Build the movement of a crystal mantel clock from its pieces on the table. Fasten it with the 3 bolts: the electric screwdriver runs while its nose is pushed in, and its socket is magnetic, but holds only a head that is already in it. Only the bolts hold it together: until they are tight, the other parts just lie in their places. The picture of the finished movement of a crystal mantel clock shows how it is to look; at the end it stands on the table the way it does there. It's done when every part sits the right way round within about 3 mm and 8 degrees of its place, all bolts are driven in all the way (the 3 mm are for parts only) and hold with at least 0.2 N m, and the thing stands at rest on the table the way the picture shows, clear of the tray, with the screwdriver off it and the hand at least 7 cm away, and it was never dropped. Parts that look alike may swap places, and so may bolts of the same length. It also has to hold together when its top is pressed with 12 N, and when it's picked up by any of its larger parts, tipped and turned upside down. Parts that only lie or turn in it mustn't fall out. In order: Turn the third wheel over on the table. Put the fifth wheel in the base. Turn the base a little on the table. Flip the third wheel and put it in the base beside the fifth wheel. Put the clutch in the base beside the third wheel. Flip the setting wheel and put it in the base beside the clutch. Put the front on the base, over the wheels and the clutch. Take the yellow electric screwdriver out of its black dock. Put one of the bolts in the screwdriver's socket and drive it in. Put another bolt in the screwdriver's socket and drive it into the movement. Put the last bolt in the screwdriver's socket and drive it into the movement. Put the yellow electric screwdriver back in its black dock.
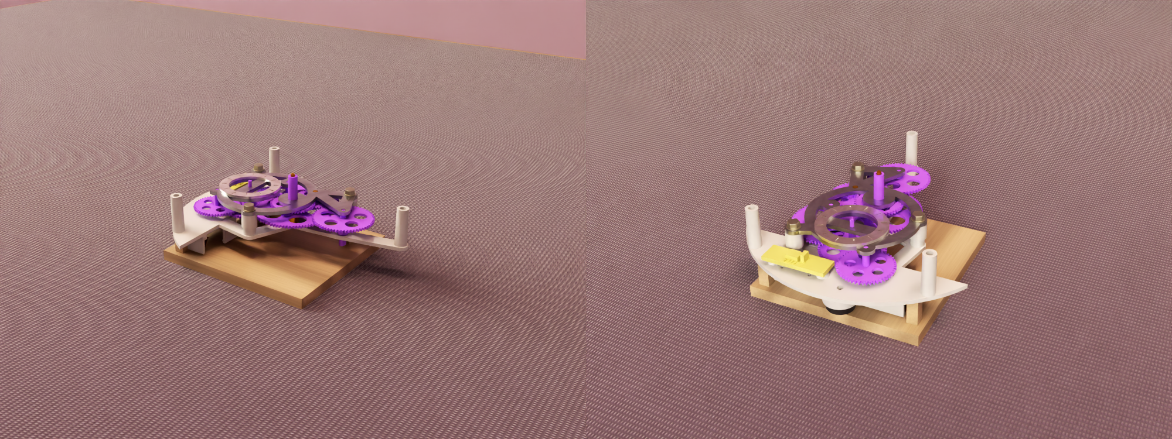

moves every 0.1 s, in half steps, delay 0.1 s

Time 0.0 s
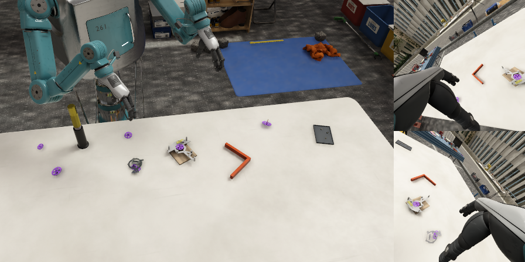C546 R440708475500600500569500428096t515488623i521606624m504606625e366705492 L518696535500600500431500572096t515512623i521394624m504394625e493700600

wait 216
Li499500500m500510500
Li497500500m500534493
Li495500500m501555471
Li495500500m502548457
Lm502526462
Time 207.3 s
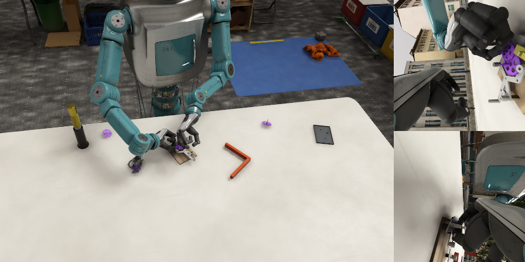C546 R488770486574567507500490600000t518540606i519551607m507544567e414725512 L505752466539554425571534562009t518470606i518435608m506457574e539738579

Rt500494500i499509501m500499507
Ri499508501m500498504
Ri499504500m500499503
R500498500t500499500
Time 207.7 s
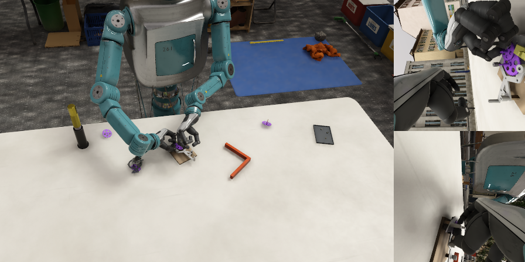C546 R488770486574567507500490600002t518534606i518560608m507543573e414725512 L505752466539554425571534562009t518470606i518435608m506457574e539738579

R500496500
R500492500
R500484500
R500474500
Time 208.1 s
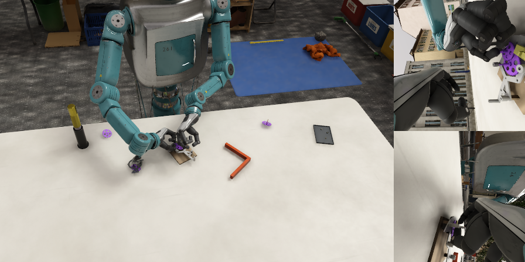C546 R488768486574567507500490600003t518534606i518560608m507543574e413724512 L505752466539554425571534562009t518470606i518435608m506457574e539738579

R501462501
R501460501
R500476500
hold
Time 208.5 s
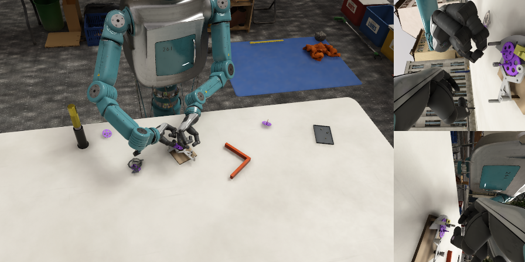C546 R488761486574567507500491600003t518534606i518560608m507543574e411723511 L505752466539554425571535562009t518470606i518435608m506457574e539738579

hold
hold
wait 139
R496496504503502503500 L514498509503500500500e527494499
R488490508508508509500 L533494526508500503500e562490504
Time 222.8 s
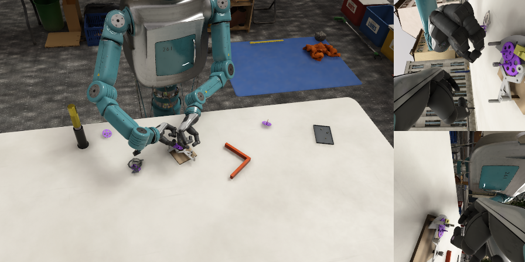C546 R488761486574567507500490600003t518534606i518560608m507543574e411723511 L505752466539554425571534562009t518470606i518435608m506457574e541737579

R484484512514514514500e469494502 L557490545515502505500
R481480515518520519500 L573490560522502506500
R480480516519522520500 L582488569528502509500
R478482515519524520500 L583488570534504512500e597468535
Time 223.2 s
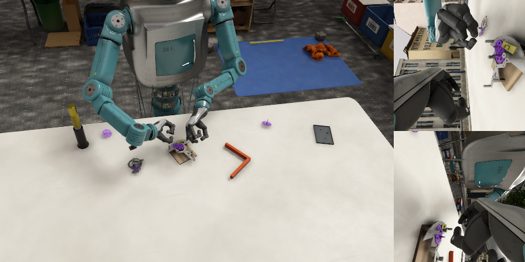C546 R485758489566575506513481597003t518534606i518560608m507543574e404722512 L518750477536564432570529565009t518470606i518435608m506457574e561734584

R481482515519524520500 L583486567535506514500
R481482515518526522500 L582486566535506514500
R483484514516526520500 L582486566536506512500
R484484512516526520500 L580484564538506514500
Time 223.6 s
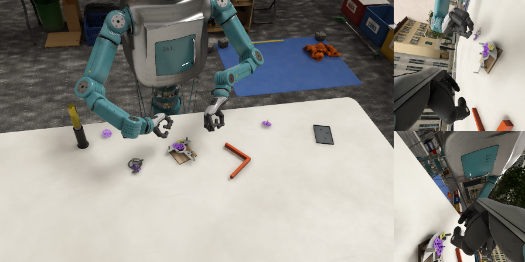C546 R480755492555583505535472590003t518534606i518560608m507543574e396720514 L534748492527582449571519568009t518470606i518435608m506457574e580724592

R486486514515526519500 L582486563536506515500
R486488514514528520500 L582488563536506515500
R484488512512528522500 L582488566536506515500
R484488512511528520500 L585486566536506515500
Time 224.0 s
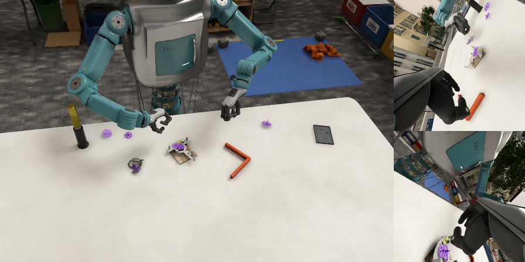C546 R476752495543590504556470577003t518534606i518560608m507543574e389718516 L551746507516594471573509568009t518470606i518435608m506457574e592714601

R486486514511530520500 L583486564534506515500
R486486514511530520500 L580486564528506515500
R483486514508530520500 L571488557522504512500
R483486514505530520500 L557490545518502508500
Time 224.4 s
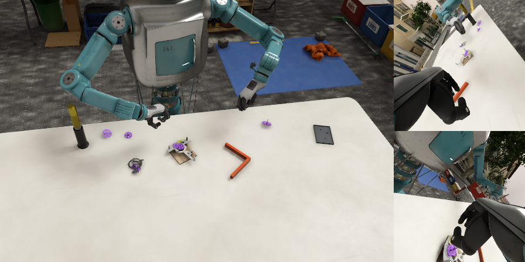C546 R472749498529596503575475561003t518534606i518560608m507543574e383714517 L567744522505600492575502566009t518470606i518435608m506457574e598707609

R484486515505530520500 L540492534514502506500
R484486515505530520500 L531496523
R481486515505532520500e473466504 L518498513504500502500
R481486515504532518500 L508500506
